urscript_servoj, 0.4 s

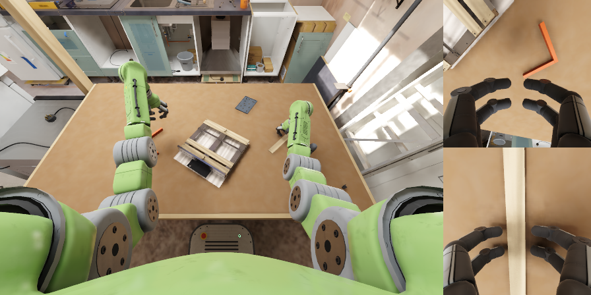R joints 17 37 5 52 28 -104 154, 638 -387 765, 12 -12 -99, -74 -67 0, 42, tips 18 -29 131, 18 29 130, -18 29 131, -18 -29 131. L joints 13 30 45 35 47 -130 -39, 653 326 925, 12 2 -99, -28 96 -1, 17, tips 18 17 131, 18 -17 131, -18 -17 131, -18 17 131. Torso joints 673. Base. Head 0 58. Camera 104 0 1505, 53 0 -85, 0 -100 0
servoj([0.2922, 0.6522, 0.0873, 0.9134, 0.4857, -1.8177, 2.6836]) # right
rq_move(170) # right
set_thumb([0.018, -0.029, 0.131]) # right
set_index([0.018, 0.029, 0.130]) # right
set_middle([-0.018, 0.029, 0.131]) # right
set_ring([-0.018, -0.029, 0.131]) # right
servoj([0.2238, 0.5184, 0.7939, 0.6135, 0.8218, -2.2623, -0.6844]) # left
rq_move(220) # left
set_thumb([0.018, 0.017, 0.131]) # left
set_index([0.018, -0.017, 0.131]) # left
set_middle([-0.018, -0.017, 0.131]) # left
set_ring([-0.018, 0.017, 0.131]) # left
set_torso([0.673])
set_base([0.000, 0.000, 0.0000])
set_head([-0.0003, 1.0106])

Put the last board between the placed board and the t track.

servoj([0.2931, 0.6600, 0.0746, 0.8988, 0.4714, -1.7881, 2.6708]) # right
rq_move(171) # right
set_thumb([0.018, -0.028, 0.130]) # right
set_index([0.018, 0.029, 0.131]) # right
set_ring([-0.018, -0.030, 0.131]) # right
servoj([0.2234, 0.5220, 0.7907, 0.6112, 0.8208, -2.2607, -0.6845]) # left
rq_move(219) # left
set_base([0.000, 0.000, 0.0006])
